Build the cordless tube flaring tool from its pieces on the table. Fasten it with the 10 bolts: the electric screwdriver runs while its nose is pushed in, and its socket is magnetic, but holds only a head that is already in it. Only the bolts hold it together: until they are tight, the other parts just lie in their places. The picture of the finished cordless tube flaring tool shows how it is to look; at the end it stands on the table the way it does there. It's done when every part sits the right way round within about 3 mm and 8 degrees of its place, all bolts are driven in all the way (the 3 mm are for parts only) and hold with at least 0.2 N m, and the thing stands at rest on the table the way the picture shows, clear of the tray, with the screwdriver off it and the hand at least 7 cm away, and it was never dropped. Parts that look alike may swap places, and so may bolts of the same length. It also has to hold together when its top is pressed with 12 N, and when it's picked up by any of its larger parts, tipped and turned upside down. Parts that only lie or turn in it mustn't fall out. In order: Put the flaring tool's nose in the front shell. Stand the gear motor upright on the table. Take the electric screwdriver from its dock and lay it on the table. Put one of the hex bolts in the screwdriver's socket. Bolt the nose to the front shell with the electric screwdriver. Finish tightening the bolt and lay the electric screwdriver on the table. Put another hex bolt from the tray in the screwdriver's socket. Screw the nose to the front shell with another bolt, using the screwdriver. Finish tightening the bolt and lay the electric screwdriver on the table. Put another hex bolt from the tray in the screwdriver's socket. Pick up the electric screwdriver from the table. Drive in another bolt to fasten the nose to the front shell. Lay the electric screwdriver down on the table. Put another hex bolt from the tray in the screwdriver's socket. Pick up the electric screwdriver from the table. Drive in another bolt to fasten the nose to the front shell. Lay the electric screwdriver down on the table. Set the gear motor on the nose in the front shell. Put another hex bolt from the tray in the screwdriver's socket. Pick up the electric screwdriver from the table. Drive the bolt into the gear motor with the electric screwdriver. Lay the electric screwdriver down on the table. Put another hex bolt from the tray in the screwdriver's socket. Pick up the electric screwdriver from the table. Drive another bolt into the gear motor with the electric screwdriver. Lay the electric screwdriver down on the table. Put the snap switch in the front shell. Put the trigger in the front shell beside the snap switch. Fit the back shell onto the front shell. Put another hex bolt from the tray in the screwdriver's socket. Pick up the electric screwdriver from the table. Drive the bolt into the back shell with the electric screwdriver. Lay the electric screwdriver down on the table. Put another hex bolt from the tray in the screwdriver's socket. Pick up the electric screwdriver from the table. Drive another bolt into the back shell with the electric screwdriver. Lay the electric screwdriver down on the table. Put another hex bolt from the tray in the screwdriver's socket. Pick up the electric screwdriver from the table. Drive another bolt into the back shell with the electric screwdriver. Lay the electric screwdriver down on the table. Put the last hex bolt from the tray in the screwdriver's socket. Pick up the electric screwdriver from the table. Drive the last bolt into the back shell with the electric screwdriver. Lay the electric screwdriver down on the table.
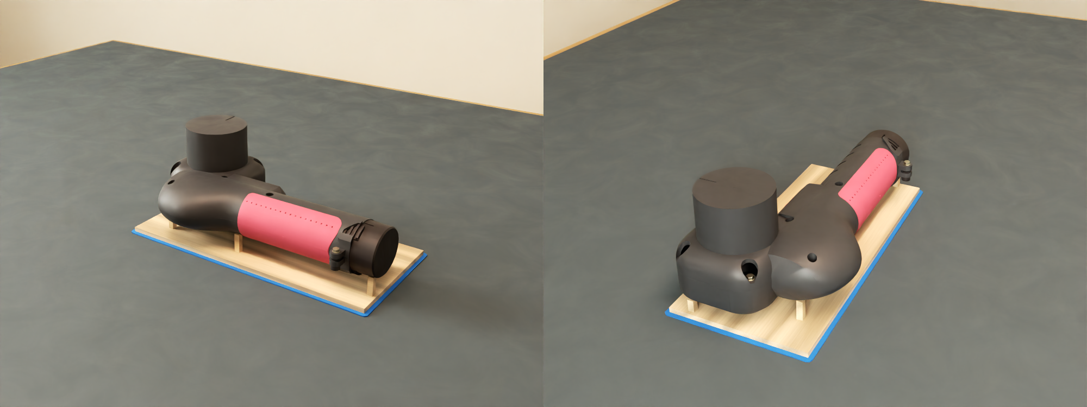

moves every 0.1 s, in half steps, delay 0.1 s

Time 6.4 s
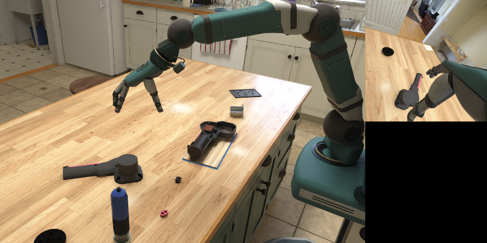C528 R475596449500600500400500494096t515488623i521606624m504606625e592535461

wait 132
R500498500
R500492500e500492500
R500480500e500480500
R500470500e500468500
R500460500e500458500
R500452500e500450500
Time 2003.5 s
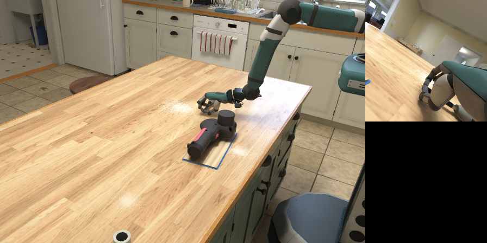C528 R530658572448585498419452534000t518539607i520552607m506545562e606543562

hold
hold
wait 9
Ri500496498
hold
hold
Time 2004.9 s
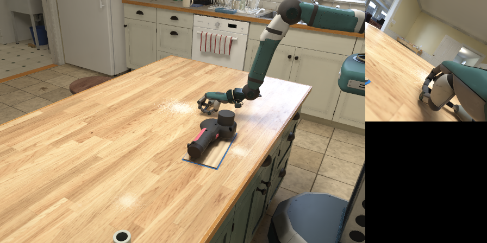C528 R530658572448585498419452534000t518539606i520552607m506545562e606543562

hold
Rt501504498
hold
hold
hold
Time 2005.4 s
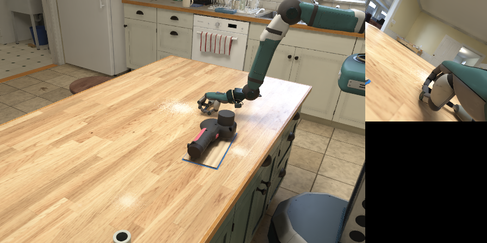C528 R530658572448585498419452534000t518539606i519552608m506545562e606543562

Ri501496497
hold
hold
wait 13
Ri501495497
hold
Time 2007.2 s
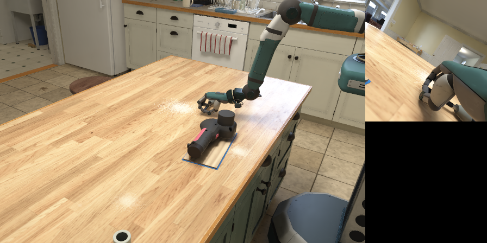C528 R530658573448585498419452534000t518539606i519552608m506545562e606543563

hold
hold
hold
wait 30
Rt500502499i500498499
Rt500499500i500501500
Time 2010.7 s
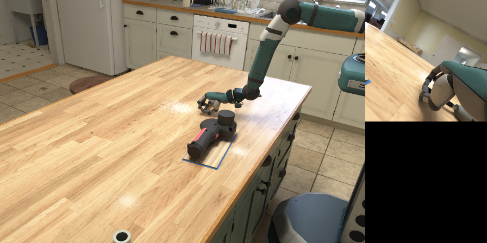C528 R530658572448585498419452534000t518539606i520552608m506545562e606543562

Rt500497500i500502500
Rt500495500i500505500
Rt500494500i499508500m500499503
Rt500497500m500498507
Ri499504500m500498507
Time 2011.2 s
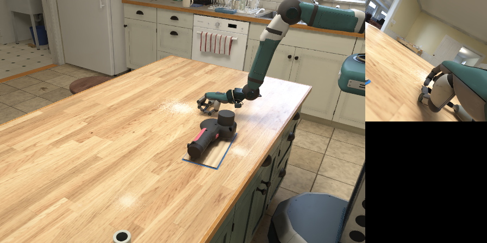C528 R530658572448585498419452534001t518535606i520556608m506545563e606543562

Ri499502500m500499507
Rm500500505
Rm500500504
R502494500
R504488500
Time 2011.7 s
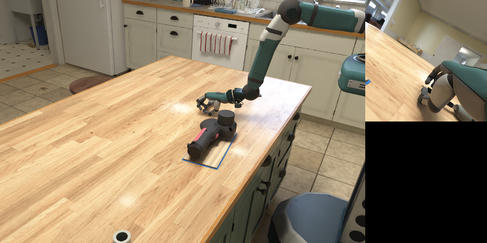C528 R530658572448585498419452534003t518534606i518561608m506543573e606543562

R504486500
hold
hold
hold
hold
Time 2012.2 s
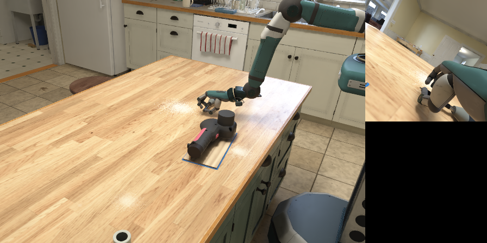C528 R531656573448585498419452534003t518534606i518561608m506543574e606541562

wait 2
R502490504
R507470515502502498500
R515454533503504492500
R525450558502508480500
R529458577503510466500
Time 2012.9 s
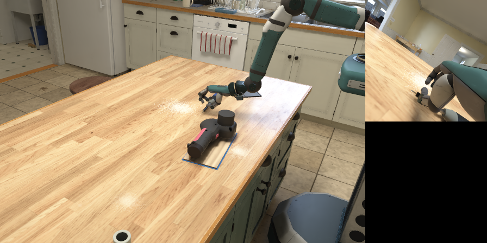C528 R534649579453588500418456536003t518534606i518561608m506543574e609531566

R531472585502508458500
R532480589500506454500
R532484593498506452500
R530486587496504457500
R528494573497504468500
